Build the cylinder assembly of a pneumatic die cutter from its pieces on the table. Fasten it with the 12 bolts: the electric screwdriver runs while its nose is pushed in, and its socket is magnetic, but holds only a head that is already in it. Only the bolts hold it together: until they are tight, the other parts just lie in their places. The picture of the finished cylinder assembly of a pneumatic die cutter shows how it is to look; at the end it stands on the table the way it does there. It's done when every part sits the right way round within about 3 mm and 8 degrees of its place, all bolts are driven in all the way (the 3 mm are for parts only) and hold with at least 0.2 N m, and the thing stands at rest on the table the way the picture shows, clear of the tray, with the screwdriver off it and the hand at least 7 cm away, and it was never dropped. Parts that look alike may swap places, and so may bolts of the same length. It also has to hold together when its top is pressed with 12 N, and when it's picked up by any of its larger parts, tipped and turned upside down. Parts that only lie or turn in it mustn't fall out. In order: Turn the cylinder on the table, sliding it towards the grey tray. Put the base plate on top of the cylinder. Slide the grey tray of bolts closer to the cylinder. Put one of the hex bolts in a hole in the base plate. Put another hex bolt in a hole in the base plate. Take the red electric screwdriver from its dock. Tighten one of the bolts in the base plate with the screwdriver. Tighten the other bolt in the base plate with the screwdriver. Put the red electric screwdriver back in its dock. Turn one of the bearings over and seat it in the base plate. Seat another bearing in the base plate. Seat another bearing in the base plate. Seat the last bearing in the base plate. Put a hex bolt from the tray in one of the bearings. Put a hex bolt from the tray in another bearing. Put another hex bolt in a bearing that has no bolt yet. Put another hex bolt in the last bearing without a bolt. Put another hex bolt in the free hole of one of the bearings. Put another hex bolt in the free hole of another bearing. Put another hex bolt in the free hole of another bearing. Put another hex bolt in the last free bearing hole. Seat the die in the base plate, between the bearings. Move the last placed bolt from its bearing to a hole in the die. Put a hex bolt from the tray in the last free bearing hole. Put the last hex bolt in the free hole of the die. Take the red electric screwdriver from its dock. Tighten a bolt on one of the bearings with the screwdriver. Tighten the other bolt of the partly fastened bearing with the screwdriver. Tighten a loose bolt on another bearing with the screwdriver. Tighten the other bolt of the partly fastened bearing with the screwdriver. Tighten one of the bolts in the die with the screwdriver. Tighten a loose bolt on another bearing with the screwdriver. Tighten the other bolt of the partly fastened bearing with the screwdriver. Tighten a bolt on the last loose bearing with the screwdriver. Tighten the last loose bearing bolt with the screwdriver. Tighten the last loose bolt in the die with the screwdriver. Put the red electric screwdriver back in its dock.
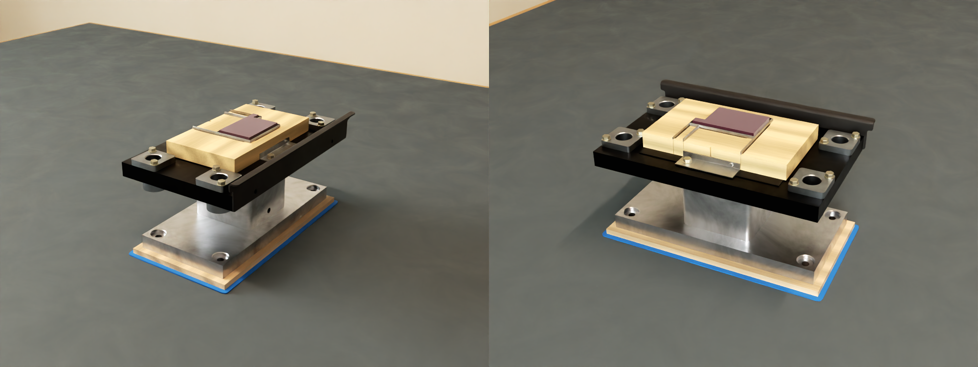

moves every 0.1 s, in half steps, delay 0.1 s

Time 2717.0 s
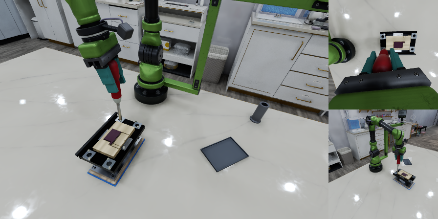C542 R472567344524597495479500402038e490493416

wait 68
R498504498
R498508498
R500510500
R500510500
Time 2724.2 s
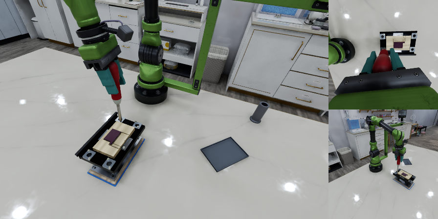C542 R472568344524597495479500402038e490494415

R500512500
hold
hold
R502508500
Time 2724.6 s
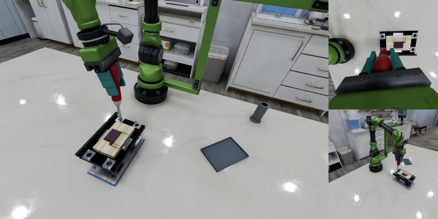C542 R472569344524597495479500402038e489494415

hold
R502508500
hold
R500508500
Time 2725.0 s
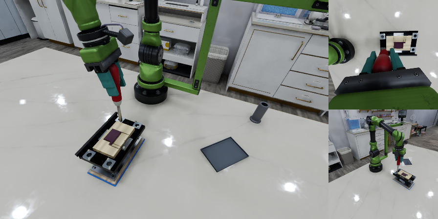C542 R472569344524597495479501402038e489494415

hold
R500508500
R500508500
hold
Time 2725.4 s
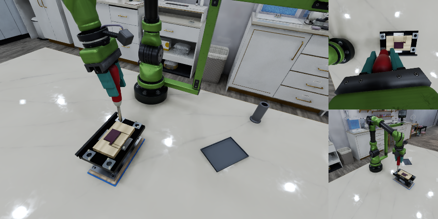C542 R472570344524597495479501402038e489494415

R500508500
R500510500
hold
hold
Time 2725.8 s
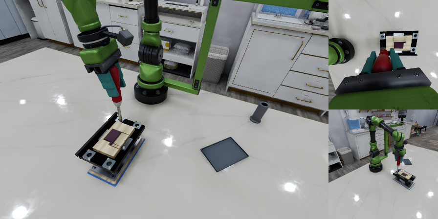C542 R472570344524597495479501402038e489494414

hold
hold
hold
hold
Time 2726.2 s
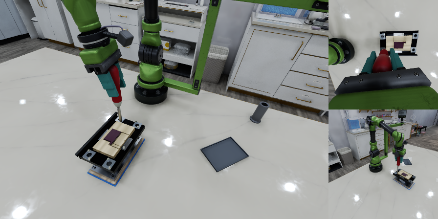C542 R472570344524597495479501402038e489494414

hold
hold
hold
R500508500
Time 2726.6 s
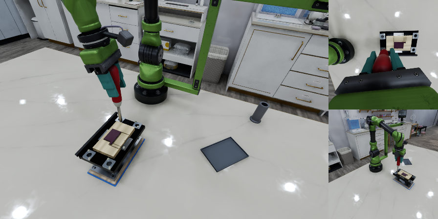C542 R472570344524597495479501402038e489494414

hold
R500510500
hold
hold
